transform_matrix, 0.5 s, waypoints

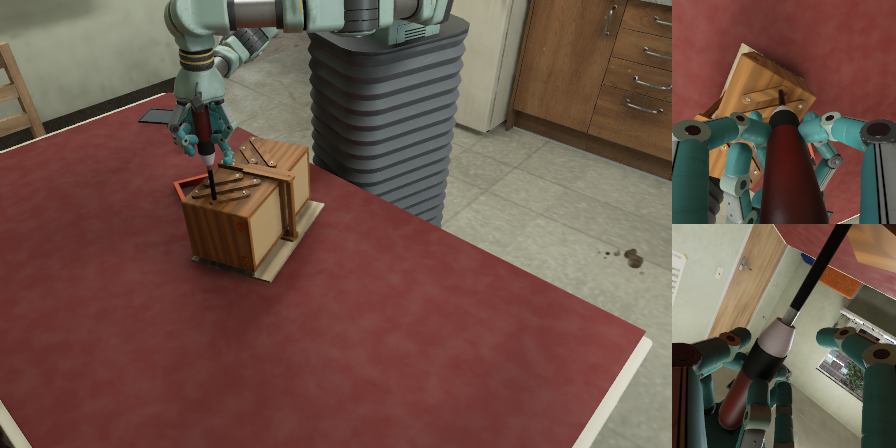R 636 286 298, 22 97 -11, -97 23 0, 69, tips 0 -43 147, 37 21 146, -37 21 146. L 651 287 316, 6 -1 -100, 99 12 6, 27, tips 0 23 132, 18 -10 131, -18 -9 132. Base. Camera 931 1221 835, -42 -67 -61, -85 53 -1
right matrix: -0.026 -0.974 0.224 0.636 -0.107 0.226 0.968 0.286 -0.994 0.001 -0.110 0.298; gripper: 0.069; thumb: 0.000 -0.043 0.147; index: 0.037 0.021 0.146; middle: -0.037 0.021 0.146
left matrix: -0.119 0.991 0.058 0.651 0.993 0.119 -0.007 0.287 -0.013 0.057 -0.998 0.316; gripper: 0.027; thumb: 0.000 0.023 0.132; index: 0.018 -0.010 0.131; middle: -0.018 -0.009 0.132
base: 0.000 0.000 0.000

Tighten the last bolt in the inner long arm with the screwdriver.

right gripper: 0.070; thumb: 0.000 -0.044 0.147; index: 0.037 0.022 0.147
left matrix: -0.119 0.991 0.056 0.651 0.993 0.120 -0.007 0.287 -0.014 0.055 -0.998 0.315; gripper: 0.011; thumb: 0.001 0.006 0.120; index: -0.001 0.006 0.114; middle: -0.003 -0.002 0.123
